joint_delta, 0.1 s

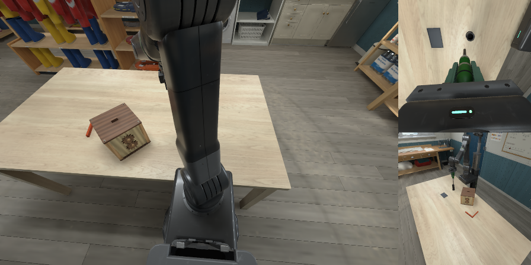R joints -33 17 96 -2 66 -69, 429 153 308, 3 -2 -100, -97 -22 -3, 30. Torso joints 470. Base. Camera -96 5 742, 59 4 -81, 7 -100 0

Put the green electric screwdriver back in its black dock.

R551485536518487447484 B500500500
